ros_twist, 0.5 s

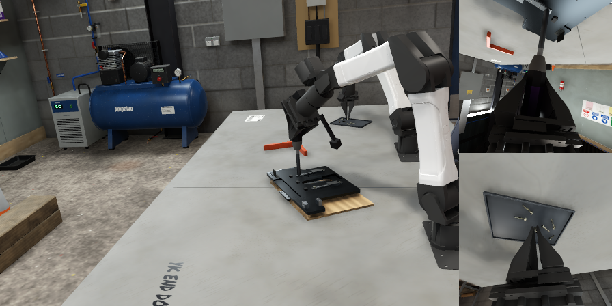R 251 -676 28, 0 -9 -100, 100 -9 1, 6. L 408 -35 148, 57 -55 -62, 70 72 0, 30. Camera 276 1222 540, 25 -91 -32, -97 -23 -10

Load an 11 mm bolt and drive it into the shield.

right_twist: {linear: {x: 0.007, y: -0.002, z: -0.001}, angular: {x: 0.00, y: 0.03, z: -0.68}}
right_gripper: {position: 0.002}
left_twist: {linear: {x: 0.000, y: 0.000, z: 0.000}, angular: {x: 0.00, y: 0.00, z: 0.00}}
left_gripper: {position: 0.020}
